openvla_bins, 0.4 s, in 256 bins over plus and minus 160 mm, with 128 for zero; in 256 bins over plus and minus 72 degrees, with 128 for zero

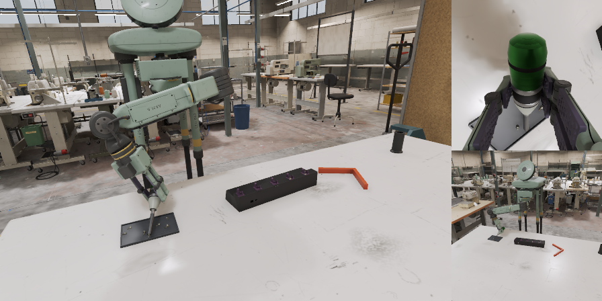R -207 131 751, 43 81 40, 90 -34 -27, 37. Base. Camera 429, -6 -94 -34

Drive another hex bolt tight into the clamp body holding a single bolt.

128 130 124 128 128 128 43 128 128 128
